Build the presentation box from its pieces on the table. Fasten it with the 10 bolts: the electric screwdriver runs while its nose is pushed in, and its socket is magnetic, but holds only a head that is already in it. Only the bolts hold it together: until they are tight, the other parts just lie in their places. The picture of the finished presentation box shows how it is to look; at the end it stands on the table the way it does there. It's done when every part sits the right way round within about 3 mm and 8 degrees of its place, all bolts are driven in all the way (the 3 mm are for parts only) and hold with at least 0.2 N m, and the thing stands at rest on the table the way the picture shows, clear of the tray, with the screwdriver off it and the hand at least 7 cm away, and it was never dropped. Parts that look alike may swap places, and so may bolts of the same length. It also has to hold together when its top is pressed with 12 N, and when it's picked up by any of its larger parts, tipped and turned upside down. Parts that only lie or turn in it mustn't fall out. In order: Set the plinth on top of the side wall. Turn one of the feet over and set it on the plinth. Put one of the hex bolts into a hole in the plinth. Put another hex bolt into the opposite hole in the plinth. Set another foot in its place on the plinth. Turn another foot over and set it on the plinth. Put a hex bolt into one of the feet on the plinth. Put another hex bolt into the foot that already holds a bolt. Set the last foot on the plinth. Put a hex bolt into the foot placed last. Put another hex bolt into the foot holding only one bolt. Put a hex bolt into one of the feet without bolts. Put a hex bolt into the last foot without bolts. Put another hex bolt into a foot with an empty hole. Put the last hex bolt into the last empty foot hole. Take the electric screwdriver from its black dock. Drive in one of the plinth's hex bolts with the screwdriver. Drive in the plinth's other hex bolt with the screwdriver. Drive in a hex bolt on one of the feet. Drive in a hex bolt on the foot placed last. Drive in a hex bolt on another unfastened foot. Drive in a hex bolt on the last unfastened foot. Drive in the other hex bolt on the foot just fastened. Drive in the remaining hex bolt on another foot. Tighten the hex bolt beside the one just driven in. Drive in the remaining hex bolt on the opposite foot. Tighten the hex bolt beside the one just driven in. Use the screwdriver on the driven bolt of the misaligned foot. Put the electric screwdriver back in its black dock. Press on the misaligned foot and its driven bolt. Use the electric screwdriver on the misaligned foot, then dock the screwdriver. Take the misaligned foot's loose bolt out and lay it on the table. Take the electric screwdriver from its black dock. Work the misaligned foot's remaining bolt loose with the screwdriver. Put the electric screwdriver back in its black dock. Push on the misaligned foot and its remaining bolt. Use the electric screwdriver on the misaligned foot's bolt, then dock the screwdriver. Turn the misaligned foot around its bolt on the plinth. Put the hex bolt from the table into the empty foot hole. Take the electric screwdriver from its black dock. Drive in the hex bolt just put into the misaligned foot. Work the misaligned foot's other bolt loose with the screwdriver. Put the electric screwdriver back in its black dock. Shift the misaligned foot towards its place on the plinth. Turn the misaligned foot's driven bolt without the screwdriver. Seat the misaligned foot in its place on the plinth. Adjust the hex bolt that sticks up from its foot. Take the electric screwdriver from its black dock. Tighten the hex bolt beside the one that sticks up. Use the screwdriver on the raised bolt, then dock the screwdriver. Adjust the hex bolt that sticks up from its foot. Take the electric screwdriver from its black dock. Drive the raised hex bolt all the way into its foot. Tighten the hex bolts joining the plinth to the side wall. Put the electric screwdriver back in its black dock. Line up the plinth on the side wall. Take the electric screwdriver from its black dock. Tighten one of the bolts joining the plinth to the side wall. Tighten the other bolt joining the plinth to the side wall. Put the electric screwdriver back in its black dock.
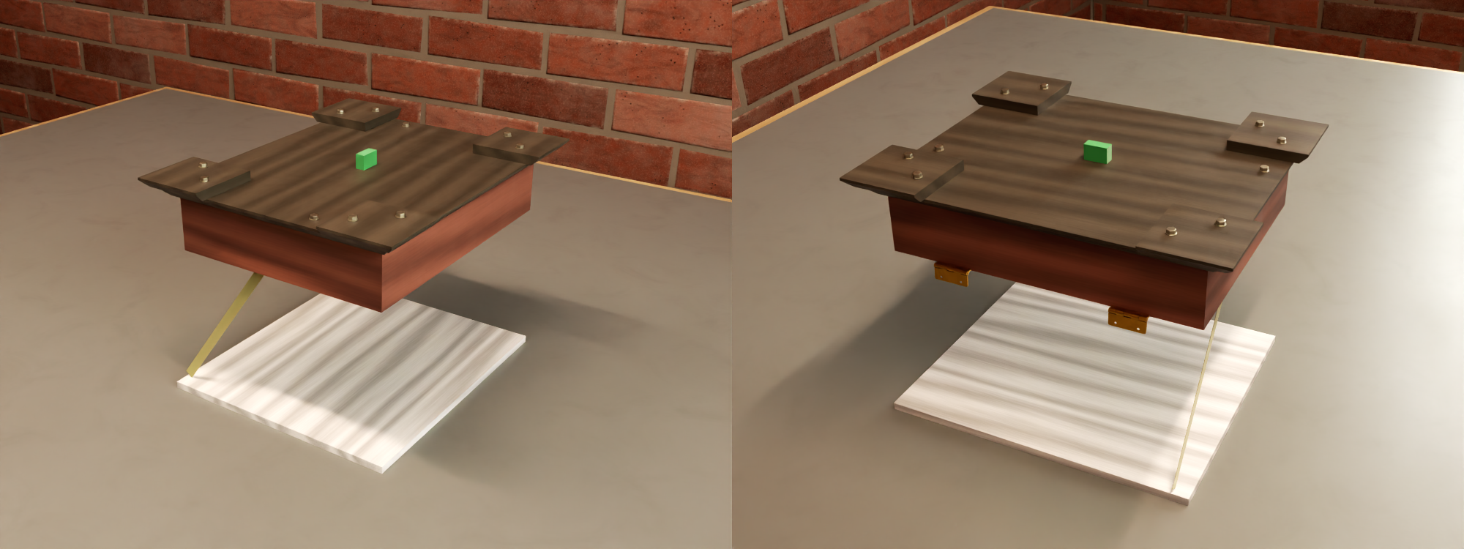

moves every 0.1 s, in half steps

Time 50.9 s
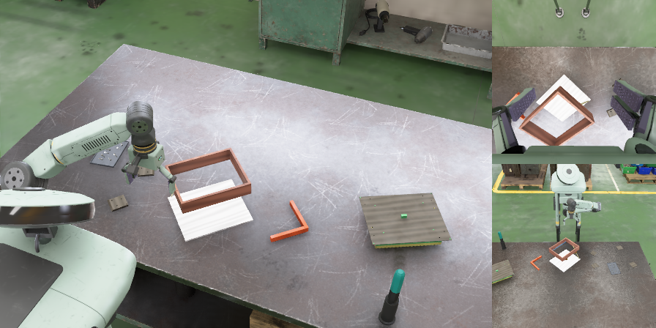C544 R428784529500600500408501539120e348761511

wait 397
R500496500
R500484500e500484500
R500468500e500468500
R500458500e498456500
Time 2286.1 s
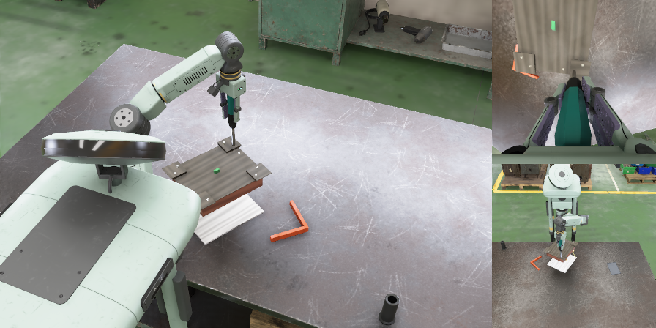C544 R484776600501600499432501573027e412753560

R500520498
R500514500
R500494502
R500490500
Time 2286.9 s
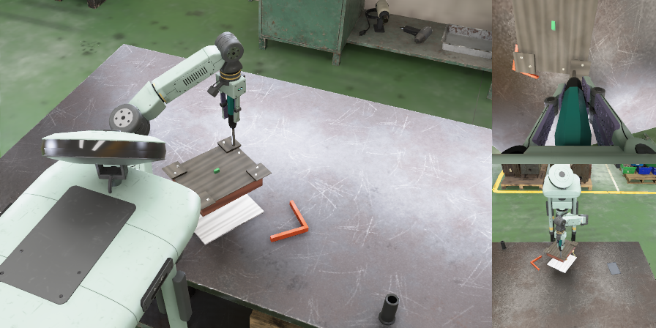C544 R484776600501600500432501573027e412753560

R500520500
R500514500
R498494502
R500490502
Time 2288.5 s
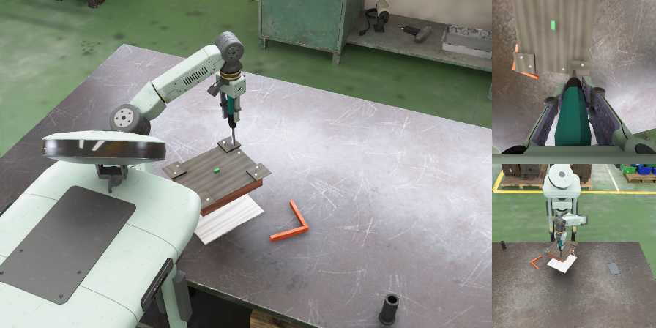C544 R484776600501600499432501573027e412753560

hold
hold
hold
hold
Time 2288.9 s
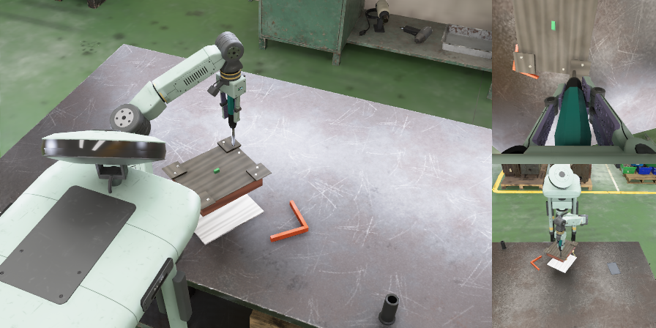C544 R484776600501600499432501573027e412753560

hold
hold
hold
R500510500
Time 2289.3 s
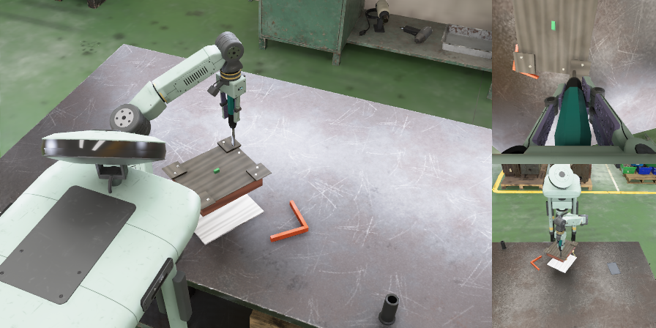C544 R484776600501600499432501573027e412753560

R500522500
R500512500
R500492502
R500490502
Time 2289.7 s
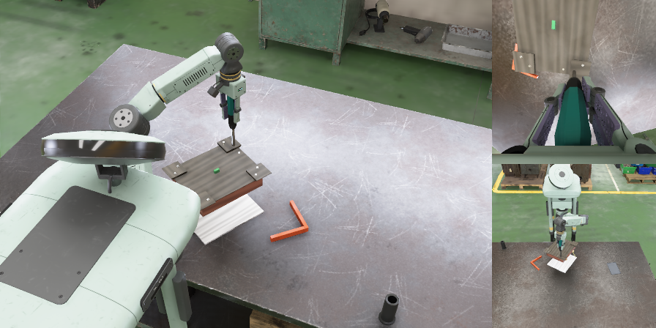C544 R484776600501600500432501573027e412753560

R500498500
hold
hold
R500508500
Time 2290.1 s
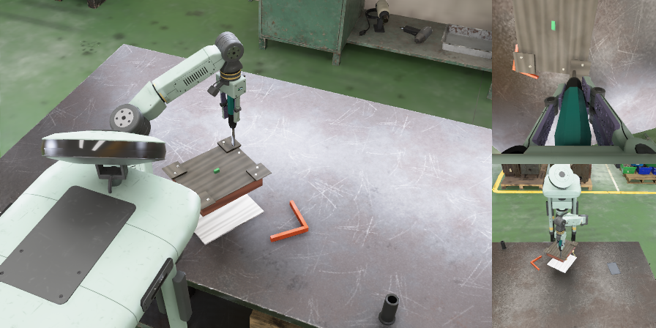C544 R484776600501600500432501573027e412753560

R500520500
R500512500
R500492500
R500490500
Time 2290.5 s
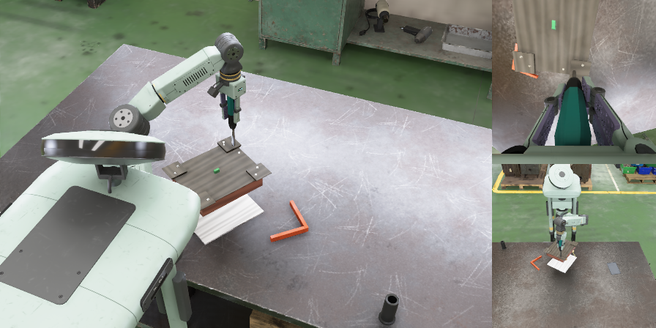C544 R484776600501600500432501573027e412753560

R500498500
hold
R500500500
R500510500e494498499
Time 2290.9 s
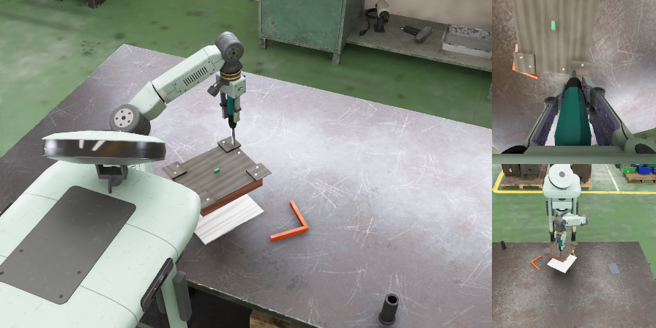C544 R484776600501600500432501573027e412753560

R500520498
R500510498
R502492500
R502490500
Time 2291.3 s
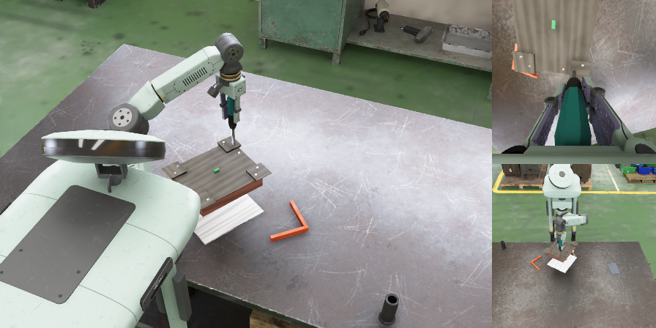C544 R484776600501600500432501573027e411752560

R500498500
hold
hold
hold
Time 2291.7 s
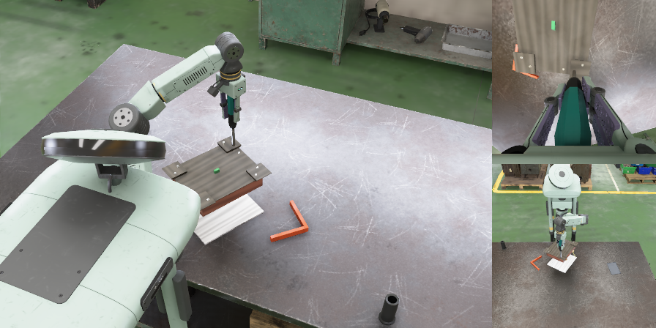C544 R484776600501600500432501573027e412752560

hold
hold
hold
hold
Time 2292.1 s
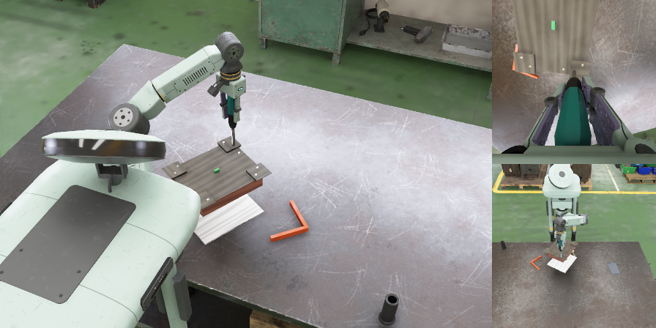C544 R484776600501600500432501573027e412752560

hold
hold
hold
hold
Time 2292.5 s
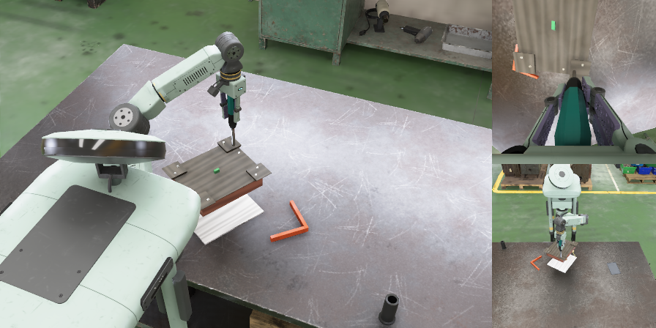C544 R484776600501600500432501573027e412752560

hold
R500500500
R500508500
R500520500
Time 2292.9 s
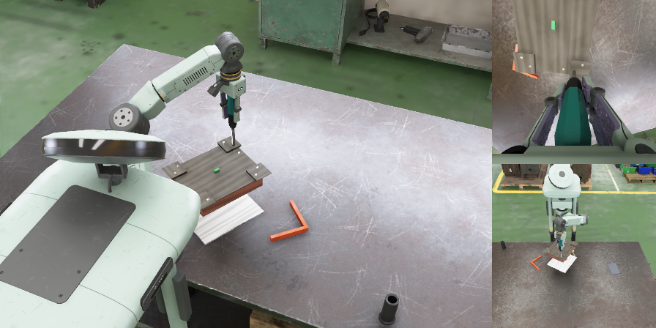C544 R484776600501600500432501573027e412752560

R500514500
R500494500
R500490500
hold
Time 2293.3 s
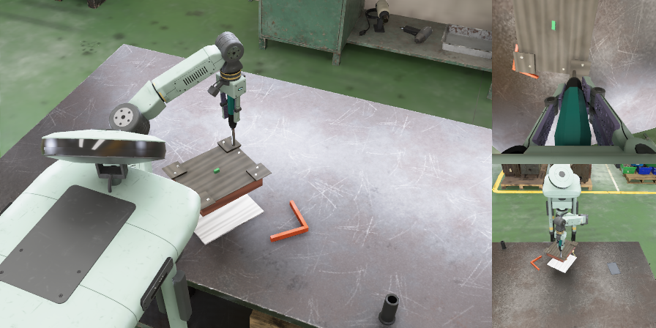C544 R484776600501600500432501573027e412752560

hold
R500500500
R500508500
R500520500
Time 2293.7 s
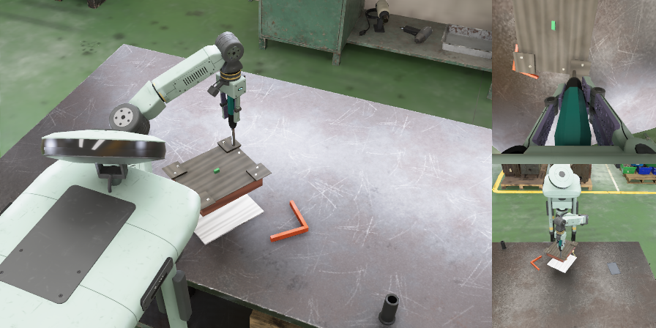C544 R484776600501600500432501573027e412752560

R498514500
R500494500
R500490500
hold
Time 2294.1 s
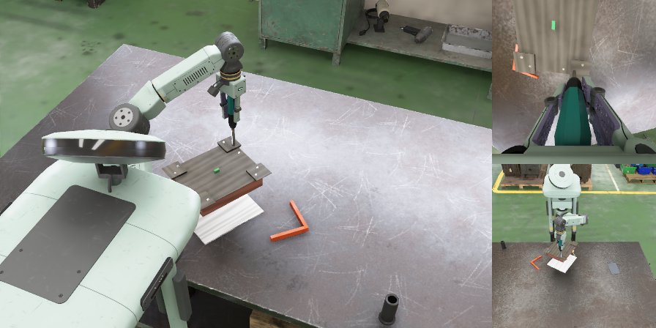C544 R484776600501600500432501573027e412752560

R498500498
hold
R500508500
R500520500
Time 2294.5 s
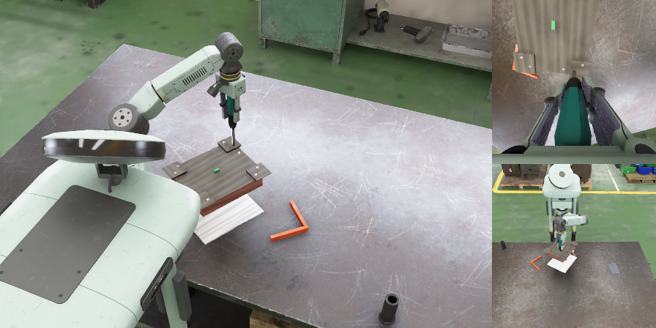C544 R484776600501600500432501573027e411753560

R500514500
R500494500
R500490500
hold
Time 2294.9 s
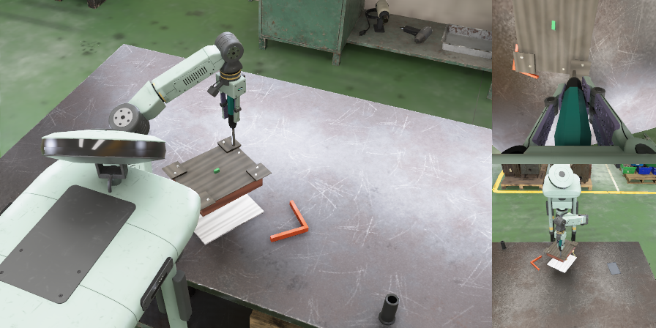C544 R484776600501600500432501573027e412752560

R500500498
hold
R500500500
hold
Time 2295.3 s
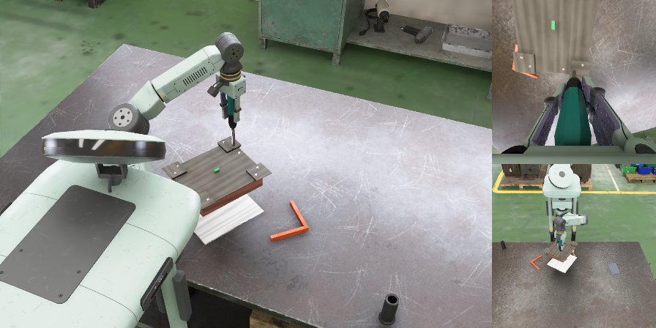C544 R484776600501600500432501573027e411752560

hold
hold
hold
hold
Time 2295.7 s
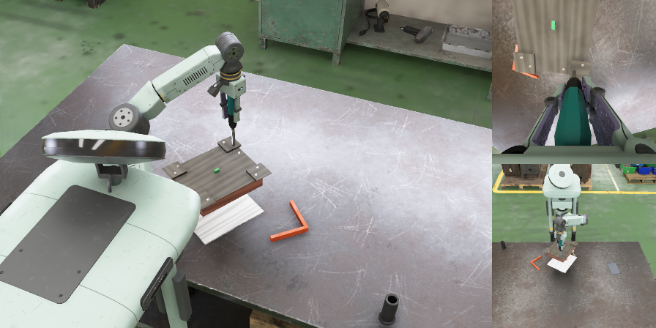C544 R484776600501600500432501573027e412752560

hold
hold
hold
hold
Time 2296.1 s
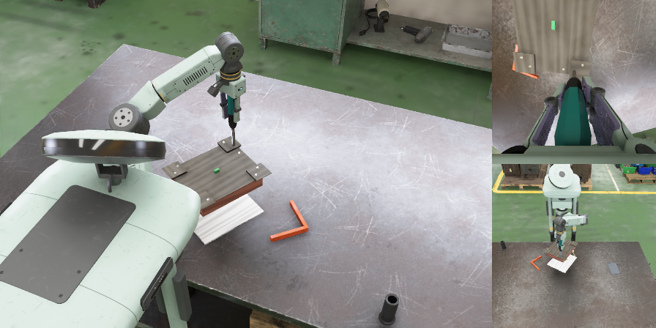C544 R484776600501600500432501573027e412752560

hold
hold
hold
hold
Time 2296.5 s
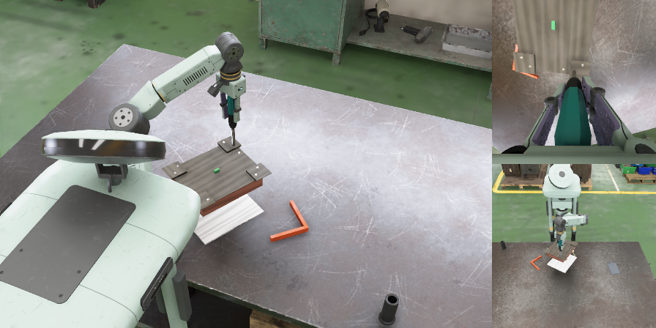C544 R484776600501600500432501573027e412752560

hold
hold
hold
hold
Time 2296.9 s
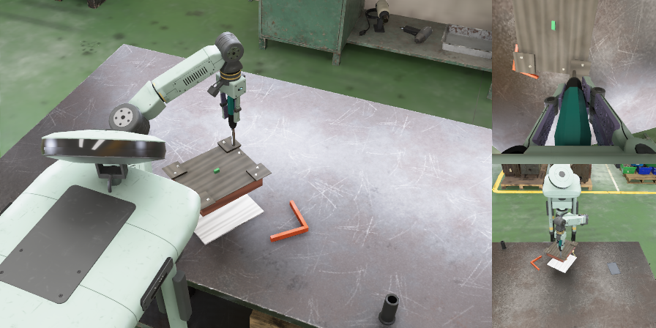C544 R484776600501600500432501573027e412752560

hold
hold
hold
hold
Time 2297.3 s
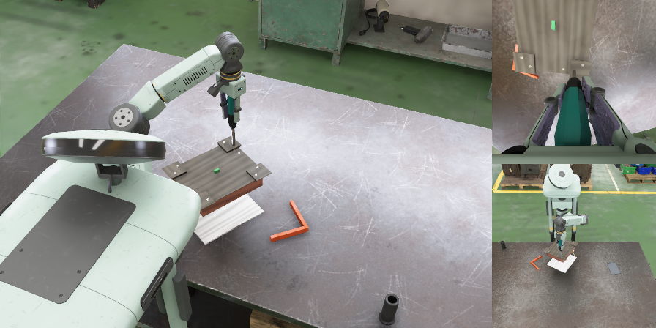C544 R484776600501600500432501573027e412752560

hold
hold
hold
hold
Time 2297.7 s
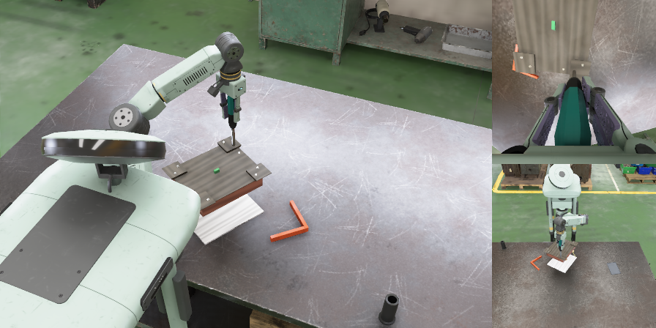C544 R484776600501600500432501573027e412752560

hold
hold
hold
hold
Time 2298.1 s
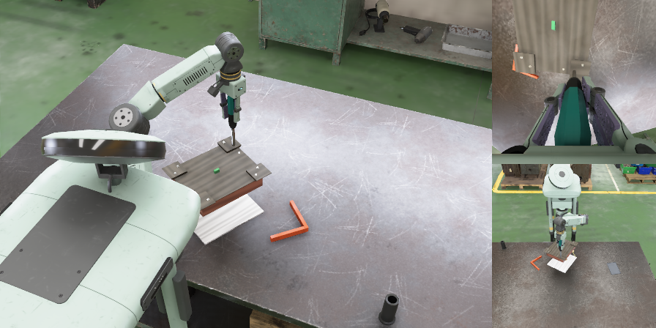C544 R484776600501600500432501573027e412752560

hold
hold
hold
hold
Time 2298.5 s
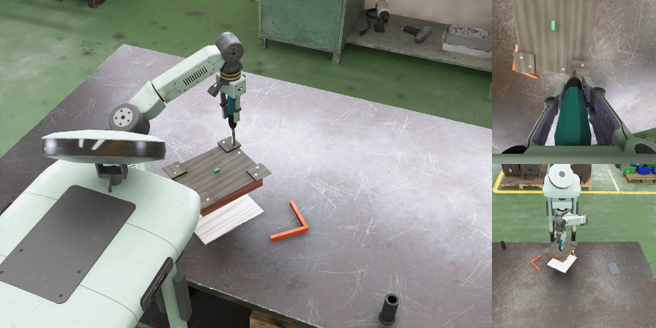C544 R484776600501600500432501573027e412752560

hold
hold
hold
hold
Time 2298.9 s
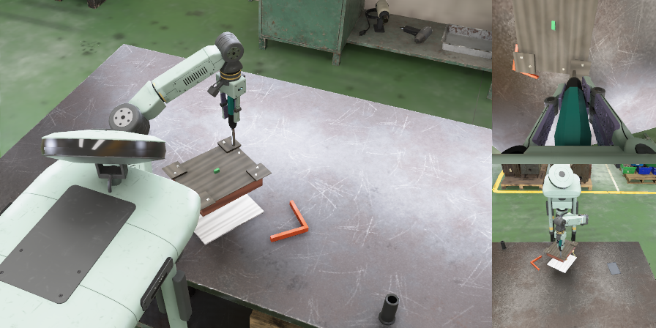C544 R484776600501600500432501573027e412752560

hold
hold
hold
hold
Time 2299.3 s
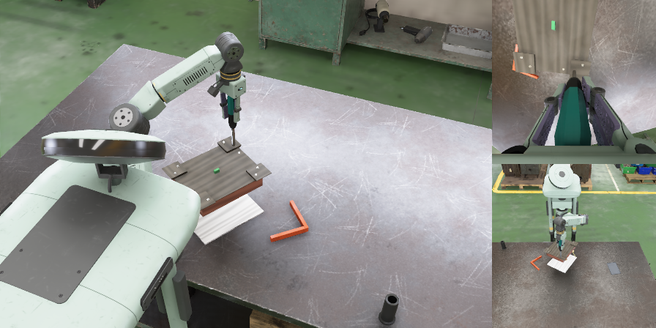C544 R484776600501600500432501573027e412752560

hold
R500502500
R500514500
R500520500
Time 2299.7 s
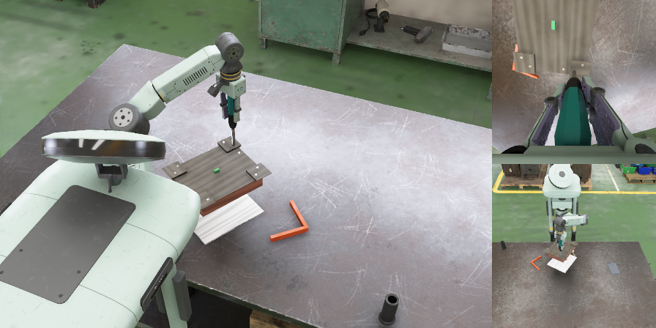C544 R484776600501600500432501573027e411753560

R500506500
R500490500
hold
R498500500
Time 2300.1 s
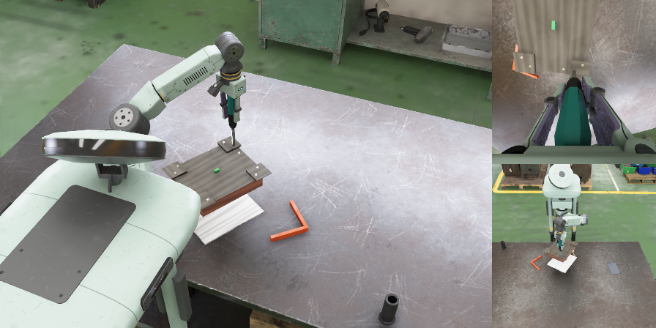C544 R484776600501600500432501573027e412752560

hold
R500502500
R500514500
R502520500
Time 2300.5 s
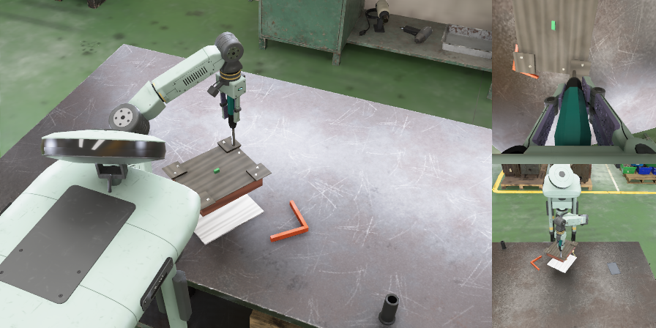C544 R484777600501600500432501573027e411753560

R500506500
R500490500
hold
R500500500
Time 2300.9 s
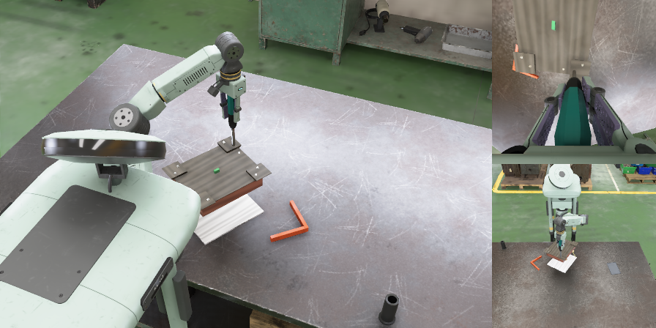C544 R484776600501600500432501573027e412753560

hold
R500502500
R500514500
R500520500
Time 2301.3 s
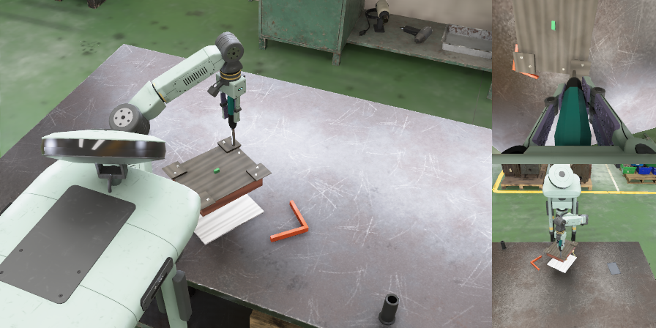C544 R484777600501600500432501573027e412753560

R500506500
R500490500
hold
hold
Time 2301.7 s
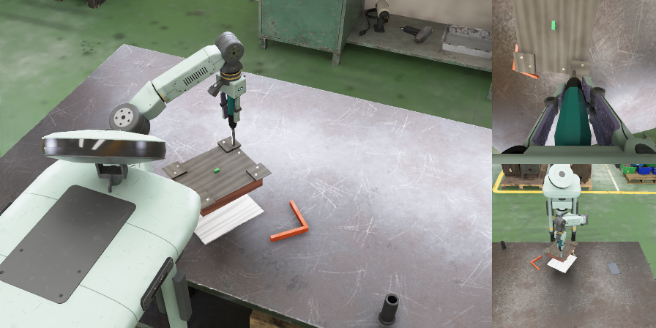C544 R484776600501600500432501573027e412753560

hold
hold
hold
hold
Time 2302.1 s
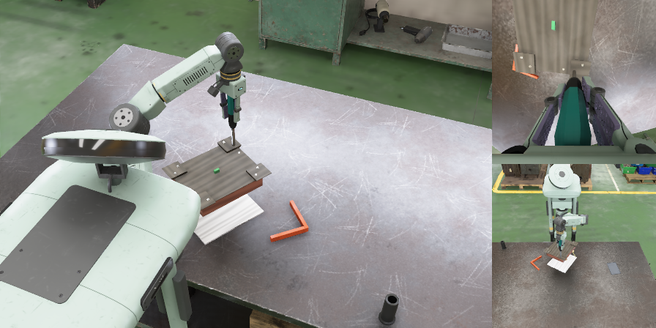C544 R484776600501600500432501573027e412753560

hold
hold
hold
hold
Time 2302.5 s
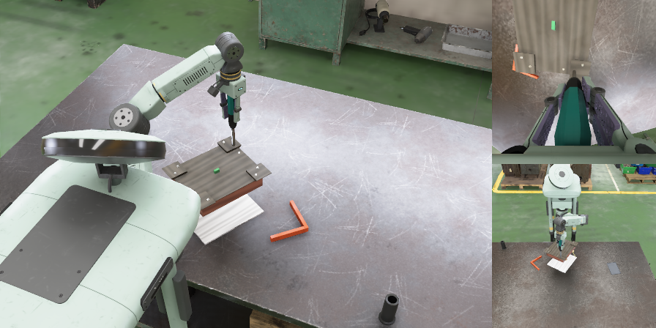C544 R484776600501600500432501573027e412753560

hold
hold
R500504500
R500516500
